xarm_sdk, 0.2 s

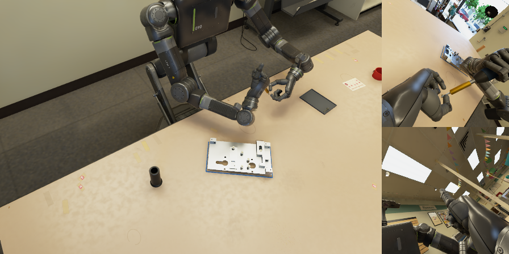R 373 41 257, -87 30 39, 48 64 60, 0, tips 67 94 79, 21 35 71, 5 30 67, -11 26 62, -27 39 73. L 421 124 91, -44 -85 -30, -88 35 31, 5, tips 17 -32 106, 18 -62 108, 6 -44 74, -10 -40 66, -21 -39 59. Base. Camera 1072 -720 1057, -54 35 -77, 54 84 0
right.set_servo_cartesian([372.8, 41.1, 257.5, 57.3, -44.4, -84.6])
right.set_gripper_position(0)
right.move_thumb(66.6, 94.2, 79.4)
right.move_index(21.4, 34.9, 71.3)
right.move_middle(4.8, 29.8, 66.6)
right.move_ring(-11.2, 25.9, 61.9)
right.move_little(-27.4, 38.9, 73.5)
left.set_servo_cartesian([421.3, 124.2, 91.1, 134.5, -64.4, -69.0])
left.set_gripper_position(48)
left.move_thumb(17.0, -32.3, 106.4)
left.move_index(18.1, -61.7, 108.4)
left.move_middle(6.4, -43.7, 74.1)
left.move_ring(-9.6, -40.5, 65.7)
left.move_little(-20.9, -39.1, 59.4)
base.move(0.0, 0.0, 0.0)

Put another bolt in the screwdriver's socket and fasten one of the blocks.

right.set_servo_cartesian([375.7, 39.8, 258.4, 57.7, -44.3, -84.9])
right.move_thumb(64.3, 95.6, 80.0)
right.move_index(21.6, 35.3, 67.6)
right.move_middle(4.9, 32.4, 60.5)
right.move_ring(-11.5, 28.2, 56.7)
right.move_little(-27.6, 39.3, 71.0)
left.set_servo_cartesian([428.3, 133.1, 89.5, 137.0, -63.5, -71.8])
left.set_gripper_position(45)
left.move_thumb(17.1, -32.3, 106.4)
left.move_index(18.1, -61.6, 108.3)
left.move_middle(6.4, -44.0, 74.3)
left.move_ring(-9.6, -40.5, 65.9)
left.move_little(-20.7, -39.1, 59.5)
